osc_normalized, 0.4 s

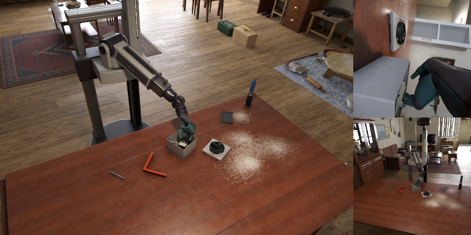R 695 178 859, 57 -64 -51, 80 58 17, 23, tips 15 18 122, 15 77 123, 7 36 86, -8 31 78, -18 32 70. Base. Camera 1565 -387 1919, -65 37 -66, 47 88 3

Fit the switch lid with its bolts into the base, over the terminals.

[0.003, -0.012, -0.019, -0.001, -0.001, -0.014, 0.50, 0.000, 0.000, 0.000, 0.000, 0.000, 0.000, 0.000, 0.000, 0.000, 0.000, 0.000, 0.000, 0.000, 0.000, 0.000, 0.000, 0.000, 0.000]
